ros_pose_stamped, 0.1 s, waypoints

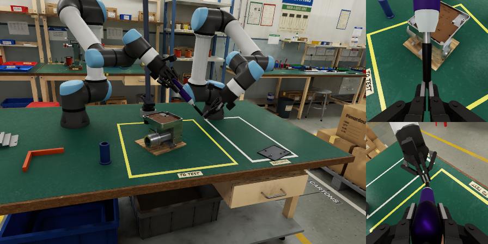R 431 37 297, 31 66 -68, 75 -61 -25, 34. L 494 172 183, -26 -58 -77, -91 42 -1, 3. Camera 1445 -292 544, -88 32 -36, 32 95 7
right_pose: {position: {x: 0.4310, y: 0.0368, z: 0.2972}, orientation: {x: -0.847, y: -0.351, z: -0.294, w: 0.270}}
right_gripper: {position: 0.0336}
left_pose: {position: {x: 0.4939, y: 0.1716, z: 0.1831}, orientation: {x: 0.506, y: -0.794, z: 0.184, w: 0.283}}
left_gripper: {position: 0.0027}

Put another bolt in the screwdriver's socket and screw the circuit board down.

right_pose: {position: {x: 0.4315, y: 0.0362, z: 0.2968}, orientation: {x: -0.848, y: -0.354, z: -0.291, w: 0.267}}
right_gripper: {position: 0.0238}
left_pose: {position: {x: 0.4936, y: 0.1718, z: 0.1827}, orientation: {x: 0.506, y: -0.794, z: 0.185, w: 0.284}}
left_gripper: {position: 0.0003}
